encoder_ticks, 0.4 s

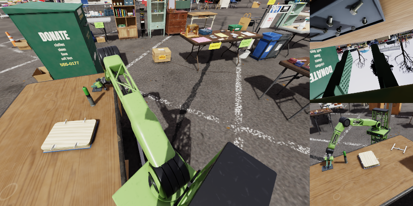R joints 13 66 76 104 47 41, 1177 -89 49, 71 57 -42, -62 78 0, 36. Torso joints 626. Base. Camera -1 138 790, 51 -49 -71, -70 -72 0
2201,2800,2907,3234,2586,2520,36,626,0,0,2048

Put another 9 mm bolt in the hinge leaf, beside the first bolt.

2202,2813,2899,3247,2595,2510,36,626,0,0,2048
